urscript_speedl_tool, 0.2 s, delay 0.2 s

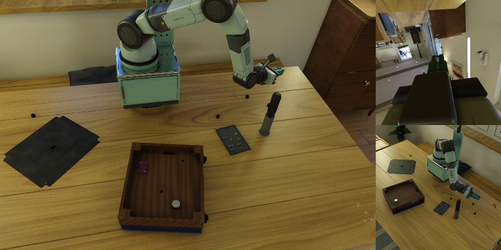R 432 761 1048, 79 25 56, -58 0 82, 6. Camera 973, 3 73 68, 100 -5 0

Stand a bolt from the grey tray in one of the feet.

speedl(in_tool([0.085, -0.001, 0.023, 0.00, 0.00, 0.00]), a=5)
rq_move(254)
